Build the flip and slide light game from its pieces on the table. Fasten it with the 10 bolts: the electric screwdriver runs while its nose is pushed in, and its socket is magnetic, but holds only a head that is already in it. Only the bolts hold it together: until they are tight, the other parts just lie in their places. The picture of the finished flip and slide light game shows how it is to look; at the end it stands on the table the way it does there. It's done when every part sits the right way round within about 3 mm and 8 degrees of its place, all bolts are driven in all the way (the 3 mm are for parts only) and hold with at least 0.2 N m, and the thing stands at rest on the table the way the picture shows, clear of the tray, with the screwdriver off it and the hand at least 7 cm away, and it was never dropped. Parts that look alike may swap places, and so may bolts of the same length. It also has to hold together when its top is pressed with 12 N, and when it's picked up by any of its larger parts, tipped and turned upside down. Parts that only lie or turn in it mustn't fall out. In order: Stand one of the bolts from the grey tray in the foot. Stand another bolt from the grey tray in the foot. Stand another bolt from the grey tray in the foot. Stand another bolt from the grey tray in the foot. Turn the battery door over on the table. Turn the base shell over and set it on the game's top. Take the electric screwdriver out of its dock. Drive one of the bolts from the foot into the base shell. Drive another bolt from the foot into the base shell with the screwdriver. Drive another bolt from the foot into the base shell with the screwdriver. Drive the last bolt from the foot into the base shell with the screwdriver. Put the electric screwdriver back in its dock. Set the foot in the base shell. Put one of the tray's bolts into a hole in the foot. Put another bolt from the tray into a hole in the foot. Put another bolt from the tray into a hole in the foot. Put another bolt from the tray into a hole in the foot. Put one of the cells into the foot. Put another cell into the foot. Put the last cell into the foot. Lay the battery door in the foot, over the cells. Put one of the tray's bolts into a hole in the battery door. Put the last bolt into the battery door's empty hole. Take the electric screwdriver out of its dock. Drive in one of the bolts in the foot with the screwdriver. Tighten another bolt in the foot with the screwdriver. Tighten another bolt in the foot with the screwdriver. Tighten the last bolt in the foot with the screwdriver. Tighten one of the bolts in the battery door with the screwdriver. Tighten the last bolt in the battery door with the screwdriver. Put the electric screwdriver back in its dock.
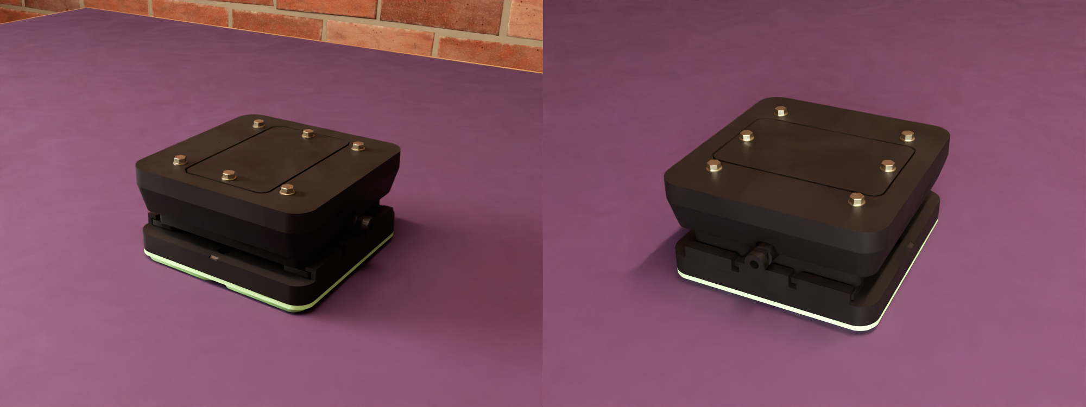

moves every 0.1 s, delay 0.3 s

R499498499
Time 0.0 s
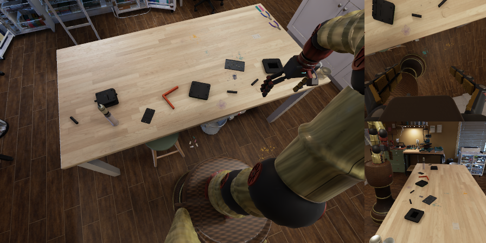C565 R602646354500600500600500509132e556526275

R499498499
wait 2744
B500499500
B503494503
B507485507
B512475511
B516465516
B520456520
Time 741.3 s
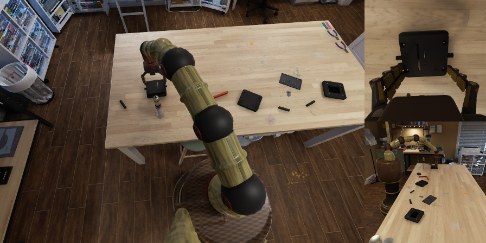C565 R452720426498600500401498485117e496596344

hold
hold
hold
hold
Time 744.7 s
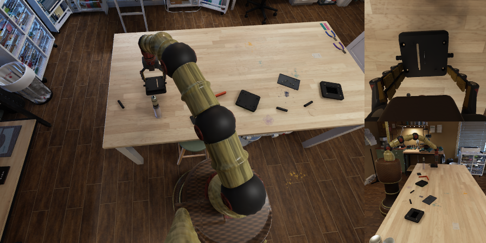C565 R453714426499600500401499485117e501592344

B500432500
B501430500
B501430501
B500433500
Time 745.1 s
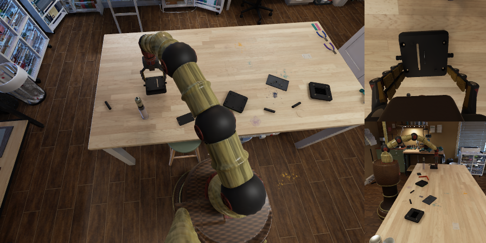C565 R453714426499600500401499485117e500592343

B500439500
B500446500
B500455501
B500466500
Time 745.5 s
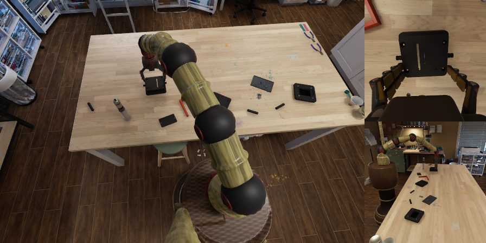C565 R451714426498600500401498485117e498592343

B500479500
B500491500
hold
hold
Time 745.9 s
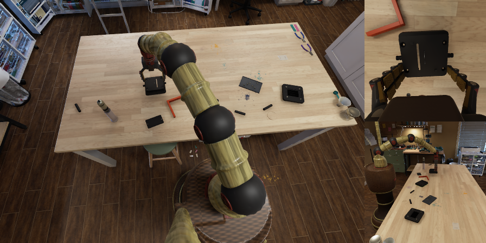C565 R450714426498600500401498485117e495593343

hold
hold
hold
hold
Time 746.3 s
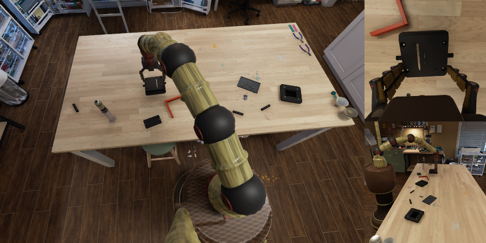C565 R452714426499600500401499485117e496592343

hold
hold
hold
hold
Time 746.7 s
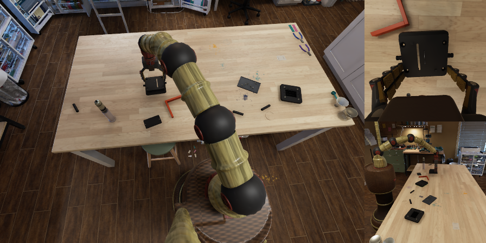C565 R452713426498600500401498485117e496592343

hold
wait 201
R502497494501504500500
R502495485503511500500
R502493477505517500500
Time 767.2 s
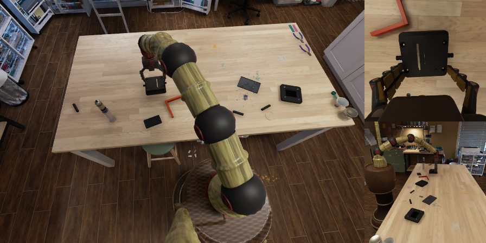C565 R452714426499600500401499485117e496592343

R502491473505519500500
R502492473505518499500
R503493473505518499500
R502494472504519498500
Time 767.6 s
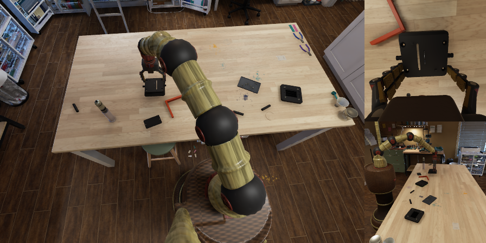C565 R452712420499600505400499502117e496582337

R501493471504519498500
R499493469504519498500
R499494466505519497500
R497493460505522496500
